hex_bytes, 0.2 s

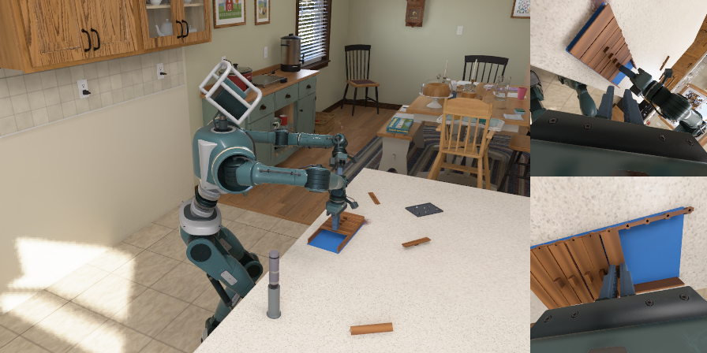R 297 940 1673, 0 100 0, -53 0 -85, 7. L 326 807 1847, -11 68 -72, 13 -71 -69, 17. Base. Camera 985, 0 39 92, 100 0 0

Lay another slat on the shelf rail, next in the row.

7FE7FE7FA800800800CD3800800800800800800D7A800800800
